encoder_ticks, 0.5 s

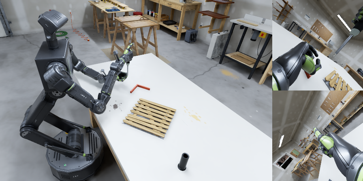R joints 39 8 -36 108 33 -31 90, 509 115 388, 4 99 11, 99 -5 15, 0, tips 68 94 79, 22 36 67, 6 31 58, -11 29 55, -27 36 68. L joints 11 35 -49 106 105 38 -1, 510 94 129, 66 -75 -7, -73 -62 -29, 1, tips 17 -35 106, 18 -59 108, 6 -43 74, -10 -40 66, -21 -39 60. Torso joints 396. Base. Camera 260 -1161 942, 21 78 -59, 97 -23 4
2487,2134,1634,3274,2425,1698,3071,0,68,94,79,22,36,67,6,31,58,-11,29,55,-27,36,68,2176,2447,1493,3254,3241,2475,2040,1,17,-35,106,18,-59,108,6,-43,74,-10,-40,66,-21,-39,60,396,0,0,2048

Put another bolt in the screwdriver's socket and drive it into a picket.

2516,2157,1623,3270,2476,1703,3064,0,65,95,79,23,37,63,5,36,56,-12,31,51,-28,37,66,2215,2608,1480,3283,3274,2339,1962,0,17,-35,106,18,-58,108,6,-43,73,-10,-40,66,-22,-39,59,396,0,0,2048
